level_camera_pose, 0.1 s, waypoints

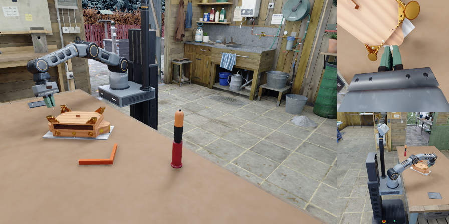R -565 408 1027, 23 96 -15, -62 3 -78, 6. Base. Camera 549, 1 39 92, 100 -3 0
R359602507523596485438503422006 B500500500

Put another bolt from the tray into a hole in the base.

R364606501527594481440501420000
